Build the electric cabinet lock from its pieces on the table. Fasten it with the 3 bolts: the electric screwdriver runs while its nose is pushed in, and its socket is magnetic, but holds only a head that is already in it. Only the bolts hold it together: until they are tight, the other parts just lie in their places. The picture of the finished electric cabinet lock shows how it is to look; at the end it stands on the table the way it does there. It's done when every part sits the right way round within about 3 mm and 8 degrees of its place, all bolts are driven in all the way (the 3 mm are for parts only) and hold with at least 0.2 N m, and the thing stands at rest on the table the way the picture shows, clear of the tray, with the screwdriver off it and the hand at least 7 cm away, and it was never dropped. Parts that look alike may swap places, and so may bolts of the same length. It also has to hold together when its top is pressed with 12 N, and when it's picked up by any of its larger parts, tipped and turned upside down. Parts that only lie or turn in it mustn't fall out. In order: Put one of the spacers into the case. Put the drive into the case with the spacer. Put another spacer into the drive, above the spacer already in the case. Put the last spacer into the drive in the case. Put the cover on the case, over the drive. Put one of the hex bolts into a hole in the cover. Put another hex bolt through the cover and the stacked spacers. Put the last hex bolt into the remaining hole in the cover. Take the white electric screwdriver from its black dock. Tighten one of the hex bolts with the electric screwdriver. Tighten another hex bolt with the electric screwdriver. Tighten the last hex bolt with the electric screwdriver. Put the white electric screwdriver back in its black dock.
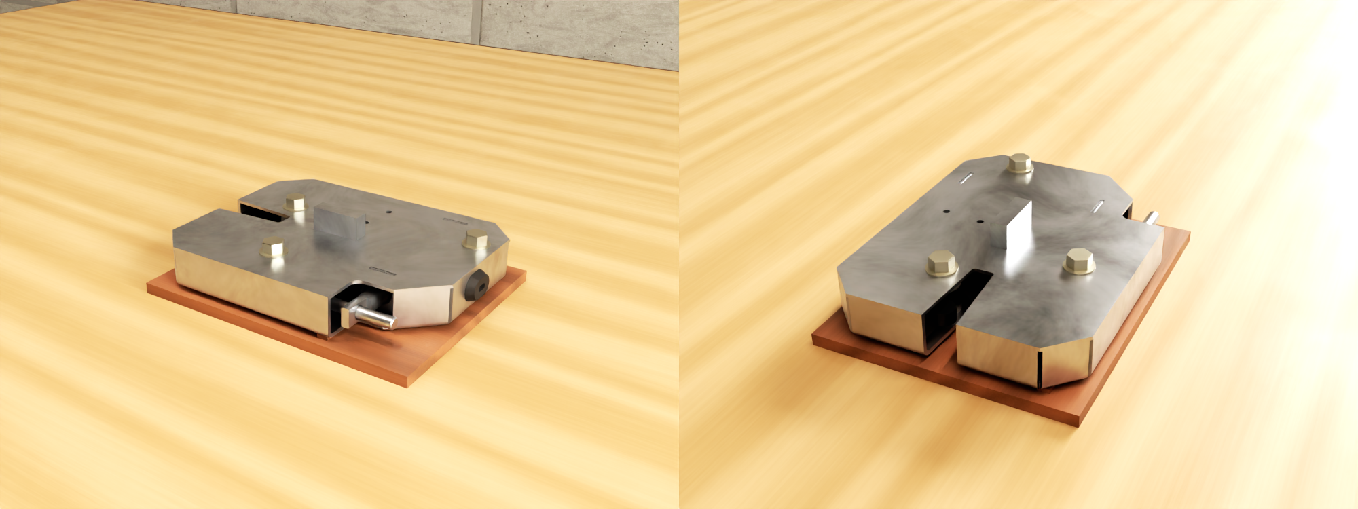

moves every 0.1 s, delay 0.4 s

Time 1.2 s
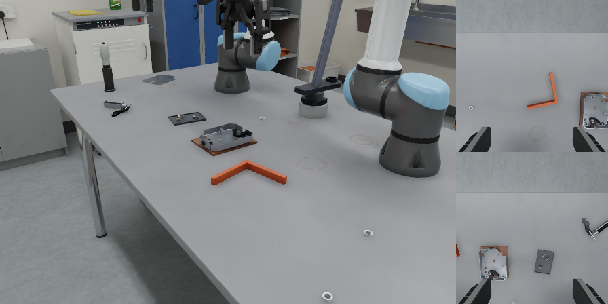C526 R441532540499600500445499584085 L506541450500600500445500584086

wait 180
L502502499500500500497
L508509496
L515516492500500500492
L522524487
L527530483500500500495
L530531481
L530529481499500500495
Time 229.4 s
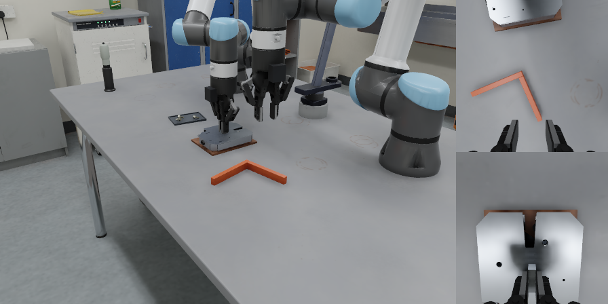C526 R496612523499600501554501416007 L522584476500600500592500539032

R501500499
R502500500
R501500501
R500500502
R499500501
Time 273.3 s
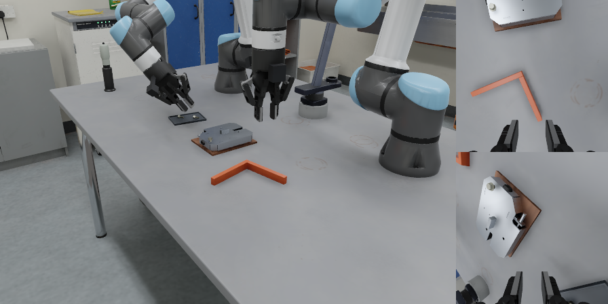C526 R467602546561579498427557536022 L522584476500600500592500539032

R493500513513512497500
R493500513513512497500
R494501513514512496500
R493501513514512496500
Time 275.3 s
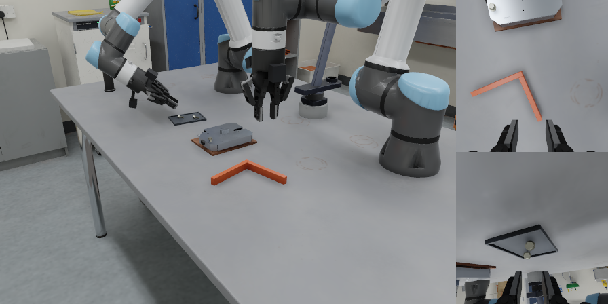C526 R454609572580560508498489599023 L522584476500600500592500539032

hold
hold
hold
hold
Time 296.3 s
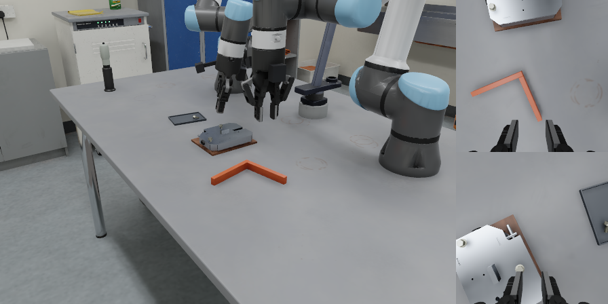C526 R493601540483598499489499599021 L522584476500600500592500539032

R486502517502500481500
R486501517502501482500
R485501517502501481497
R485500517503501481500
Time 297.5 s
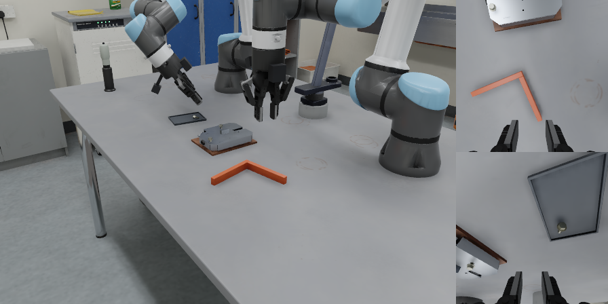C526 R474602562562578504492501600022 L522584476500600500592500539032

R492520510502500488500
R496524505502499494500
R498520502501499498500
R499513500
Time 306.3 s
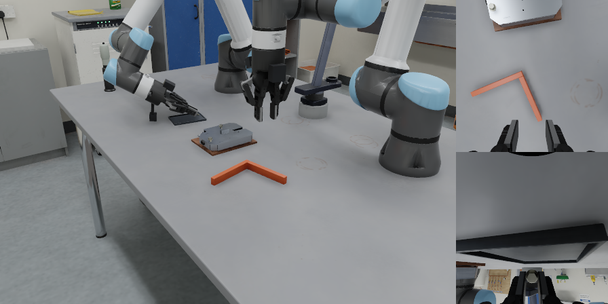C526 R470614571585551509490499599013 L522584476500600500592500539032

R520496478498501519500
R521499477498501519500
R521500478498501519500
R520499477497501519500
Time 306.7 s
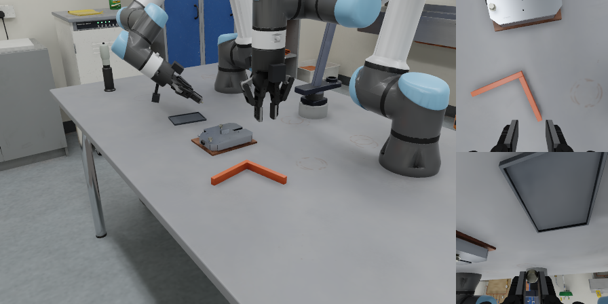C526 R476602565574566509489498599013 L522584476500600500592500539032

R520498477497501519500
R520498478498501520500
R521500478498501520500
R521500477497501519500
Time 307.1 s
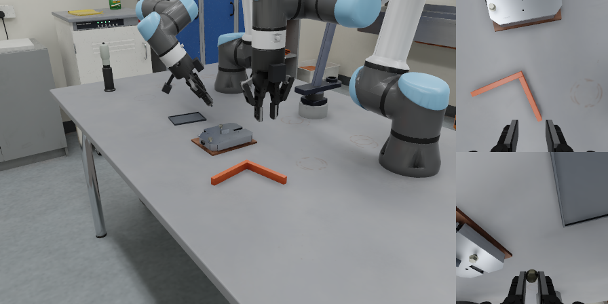C526 R485601555553585507491497600013 L522584476500600500592500539032

R521499475497501519500
R520498476497501519500
R519498477497501519500
R519500477497500519500
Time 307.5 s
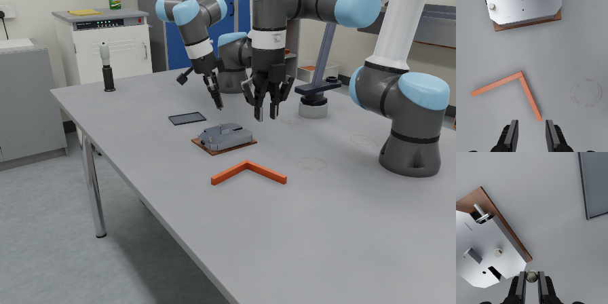C526 R494600545526596504493497600013 L522584476500600500592500539032

R519503478498500519500
R515510483498501515500
R509519489499500510500
R504522495499500505500
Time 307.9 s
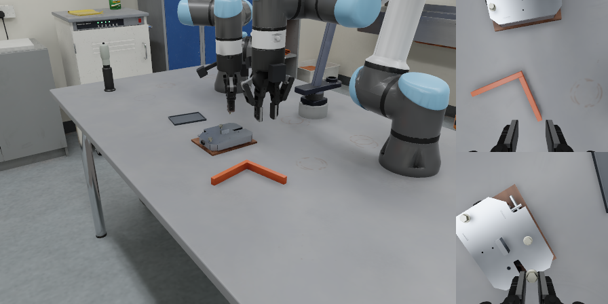C526 R503599535498600500495499600013 L522584476500600500592500539032

R501519498499500502500
R500512499
hold
hold
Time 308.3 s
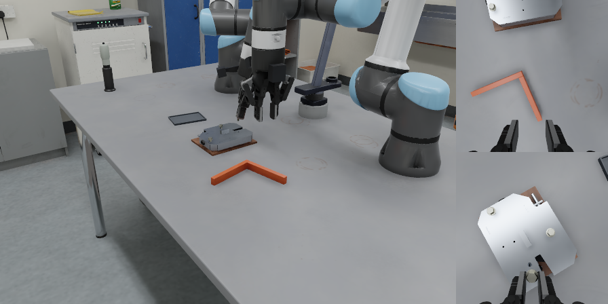C526 R510604527476597499495500600013 L522584476500600500592500539032

hold
hold
hold
hold
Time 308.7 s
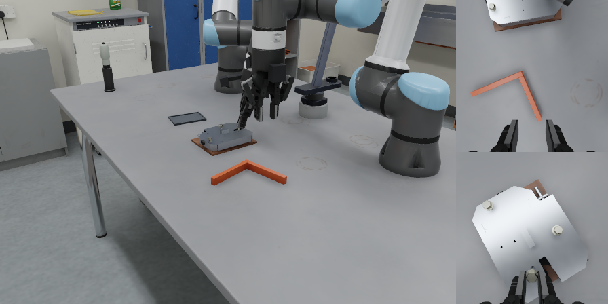C526 R510609527475597498495501600013 L522584476500600500592500539032

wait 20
R500501500
R500503500
R500504500
R500503500
R499502500
R499502500
R499501500
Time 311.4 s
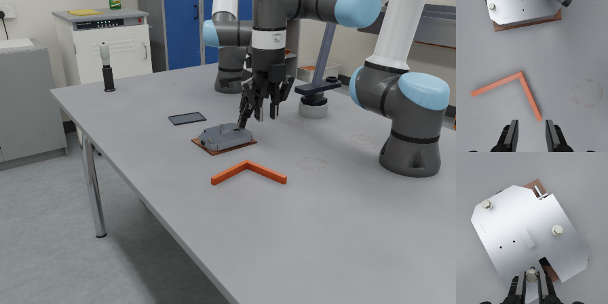C526 R510610527475597498495501600013 L522584476500600500592500539032

R499501500
R499502500
R500502500
R501502500
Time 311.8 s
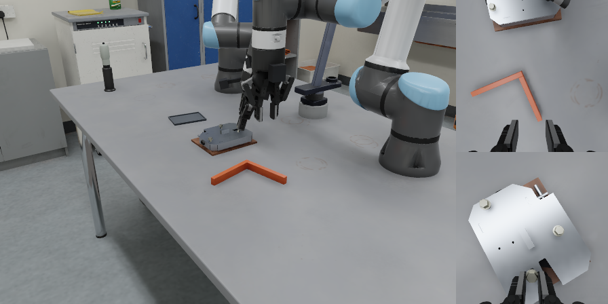C526 R510611527475597498495501600013 L522584476500600500592500539032

R501502500
R500502500
hold
hold
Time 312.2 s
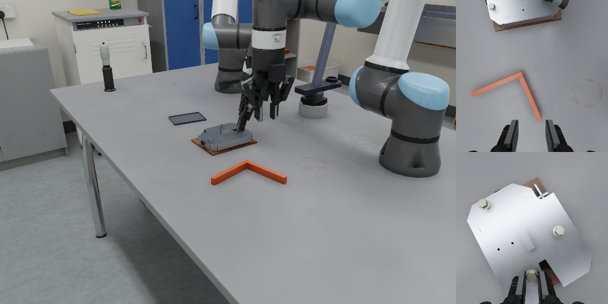C526 R509611527475597498495501600013 L522584476500600500592500539032

hold
hold
hold
hold
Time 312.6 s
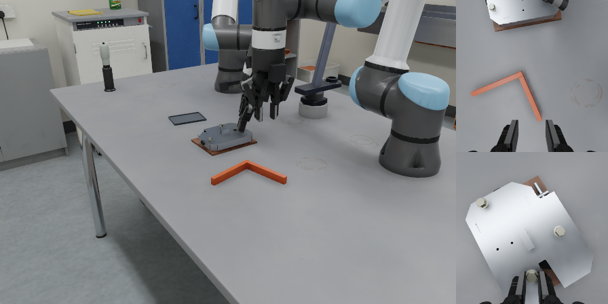C526 R509612527475597498495501600013 L522584476500600500592500539032

hold
hold
hold
R500500500500500500514
R500500500500500500509
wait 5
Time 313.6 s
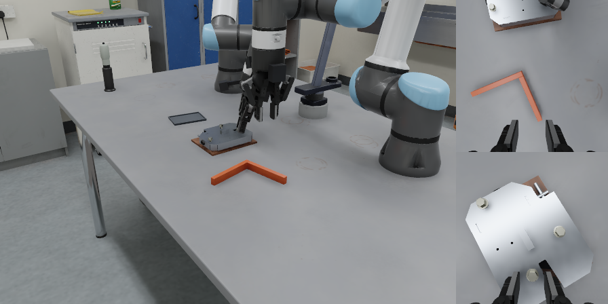C526 R509612527475597498495501600026 L522584476500600500592500539032

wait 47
R500497500
R500487501
R498477502
R493472505
R487475512501500499505
R477482522
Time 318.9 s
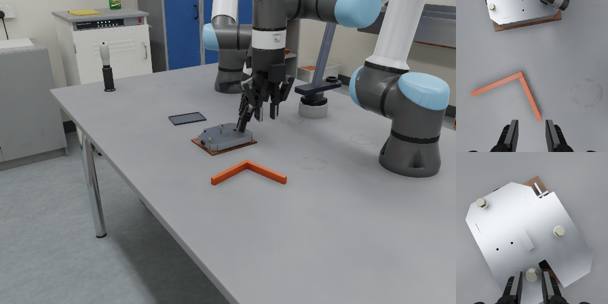C526 R509612527475597498495501600023 L522584476500600500592500539032

R470487529500500498500
R467491532500500498500
R467493531501500499500
R466491533501500499500
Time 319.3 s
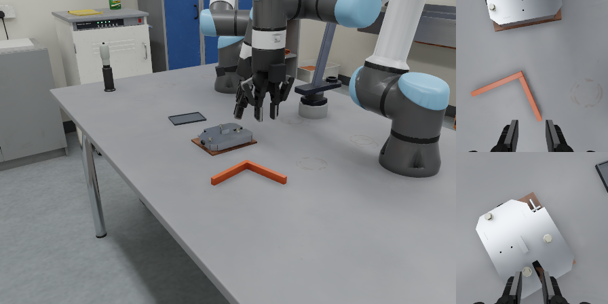C526 R506601530475597498495501600028 L522584476500600500592500539032

R466490533501501498503
R466490533
R466491532501500499504
R466492533501500499500
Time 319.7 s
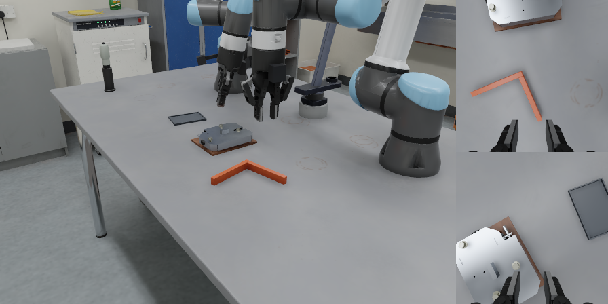C526 R493596543478597498495501600028 L522584476500600500592500539032

R466492534501500499500
R467491532501500499500
R466491532502500499504
R466492533502500499500
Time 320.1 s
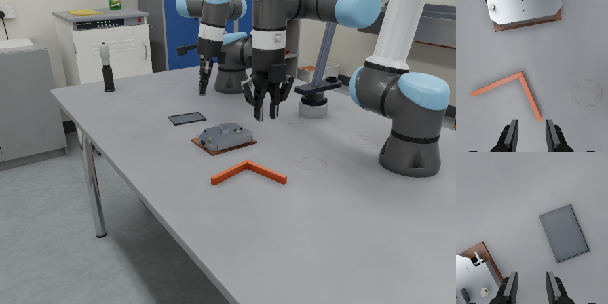C526 R478592558481598498495501600033 L522584476500600500592500539032

R466492533501501499500
R466492534501501499500
R467492534501500499504
R467492534501500498500
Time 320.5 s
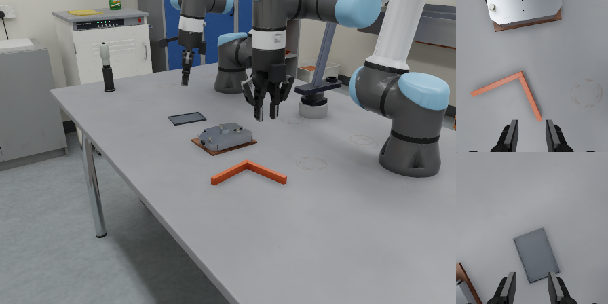C526 R463588573483599498495501600037 L522584476500600500592500539032

R465491534
R465490533501500499500
R466491533502500499504
R467491533502500499500
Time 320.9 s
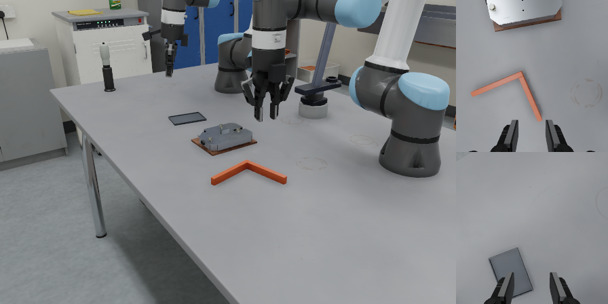C526 R449585587486599499495501600041 L522584476500600500592500539032

R467491533501500498500
R467491532
R466491532501500499504
R466491533501500499500
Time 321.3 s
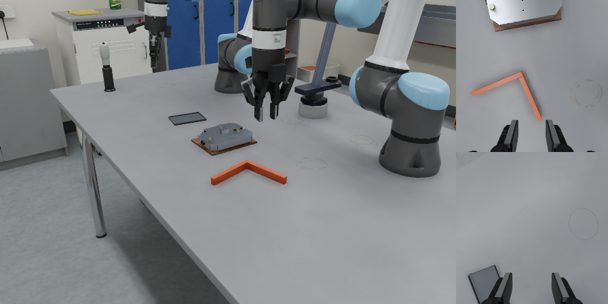C526 R434581602489599499495500600045 L522584476500600500592500539032

R467491533501501498500
R466492533
R465493533501500499504
R467493532501500499500
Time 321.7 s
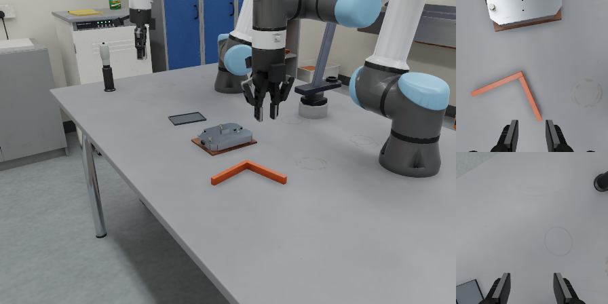C526 R420577617491600499495500600049 L522584476500600500592500539032

R466492533501500498500
R466491533
R467491532501500499504
R467491531501500499500
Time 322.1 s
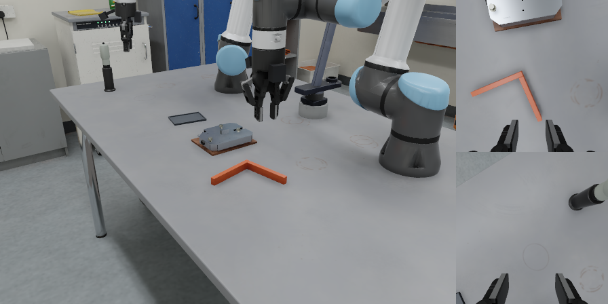C526 R405573632494600500495500600053 L522584476500600500592500539032

R468493529501500498500
R473494526
R479496521
R485496515500500500500
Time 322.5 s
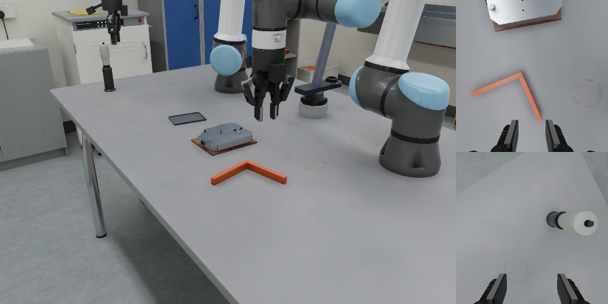C526 R390569646497600500495500600057 L522584476500600500592500539032

R492498509500500500505
R497499504
R499500501
R500500500501500500497
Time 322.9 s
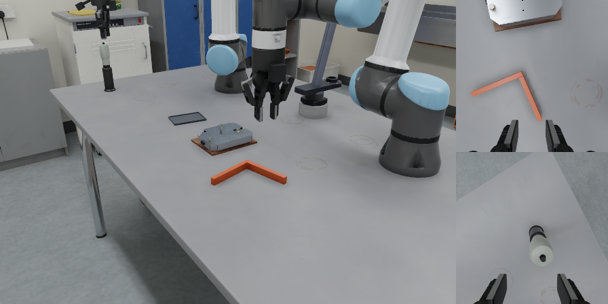C526 R378566658499600501495499600057 L522584476500600500592500539032

hold
hold
hold
hold
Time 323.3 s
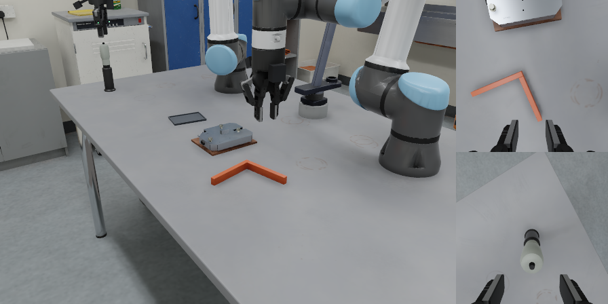C526 R376566660499600501495499600062 L522584476500600500592500539032

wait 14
R499505500500500500503
R498514499500500500503
R498520499500500500494
R499521500
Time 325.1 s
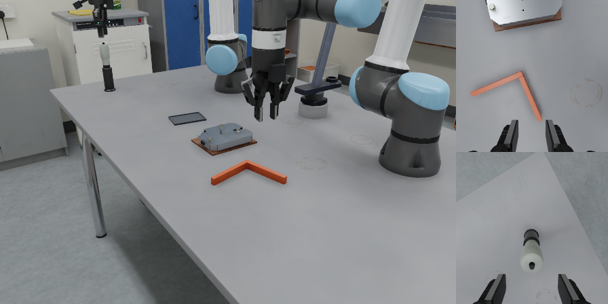C526 R376566660499600501495498600058 L522584476500600500592500539032

R499520500
R500518499
R501517499
R501517500
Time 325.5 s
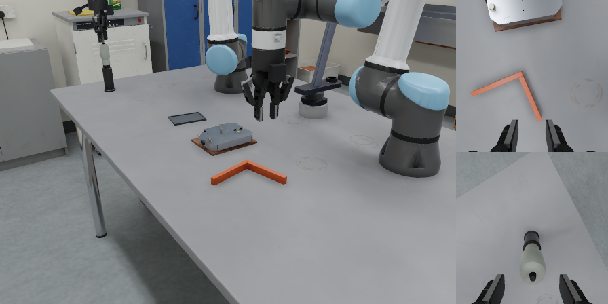C526 R375572660499600501495498600054 L522584476500600500592500539032

R500516501
R500513500
R501509500
hold
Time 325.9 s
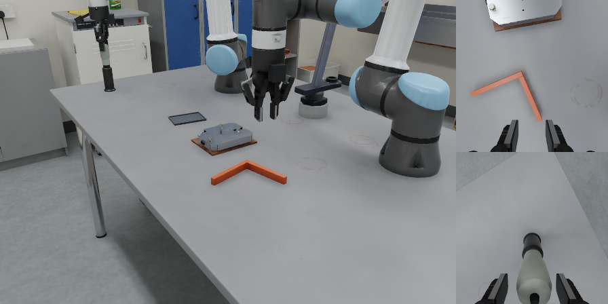C526 R375580660499600501495499600054 L522584476500600500592500539032

R500500500
hold
R500500500500500500460
R500500500500500500460
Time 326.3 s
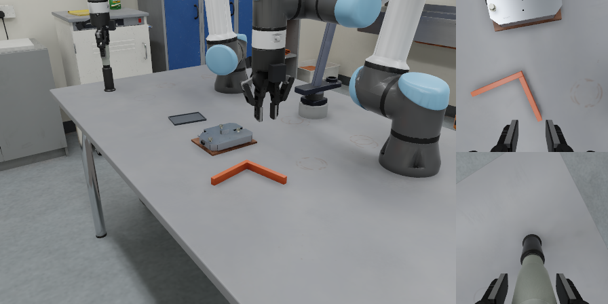C526 R376586660499600501495499600054 L522584476500600500592500539032

R500500500500500500460
R500501499499500500490
R500501499499500500490
R500501499499500500490
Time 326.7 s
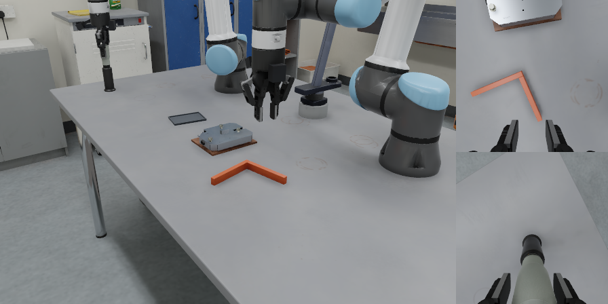C526 R376585660499600502495498600037 L522584476500600500592500539032

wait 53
R500500499
R500491499
R500480499
R499466500500500500500
R499458501
R499455501
